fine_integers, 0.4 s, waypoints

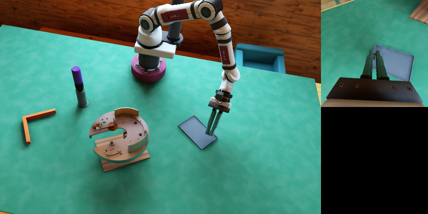R 344 322 52, 72 -16 -68, -38 -91 -18, 8. Camera 1067 175 1042, -63 -6 -77, -18 98 7
34426,32194,5187,-27894,6661,-12599,816

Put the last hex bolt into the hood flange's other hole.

35196,31151,5358,-26603,11254,-12738,0
